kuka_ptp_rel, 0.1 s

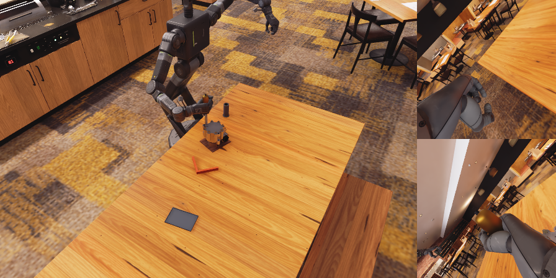R joints 3 46 14 74 140 -74 -2, 420 -387 298, -1 100 8, 100 0 8, 0, tips 35 65 102, 20 37 68, 5 37 68, -9 33 63, -22 32 60. L joints -8 108 13 108 108 -52 1, 427 396 398, 0 0 -100, -94 34 0, 7, tips 18 -31 106, 18 -63 108, 6 -44 74, -10 -40 66, -21 -39 60. Torso joints 372. Base. Camera 1278 -1679 1383, -42 61 -67, 83 55 -2

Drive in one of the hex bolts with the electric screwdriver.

L: GRIP(6.7)
